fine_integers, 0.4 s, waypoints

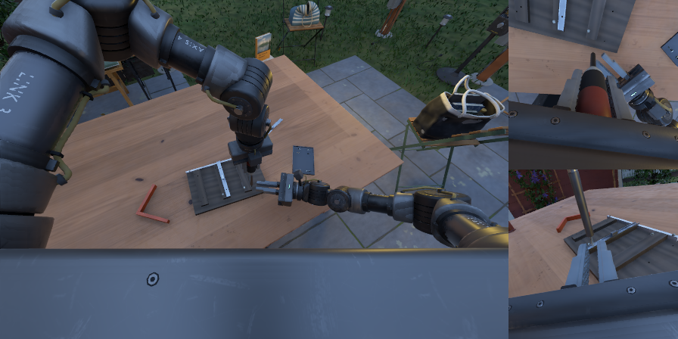R 422 -21 97, 17 98 -9, 99 -17 0, 13. L 427 9 231, 1 0 -100, 34 -94 0, 32. Base. Head 0 60. Camera 117 0 751, 50 0 -87, 0 -100 0
42232,-2065,9696,-14077,-11857,-12834,1267,42723,931,23066,30934,5466,94,3151,0,0,0,-15,10476

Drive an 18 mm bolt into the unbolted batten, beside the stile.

45908,-9120,8434,-17223,-15308,-10076,1267,47001,6828,22213,30934,5466,97,1040,-8,-3,1,5,10464
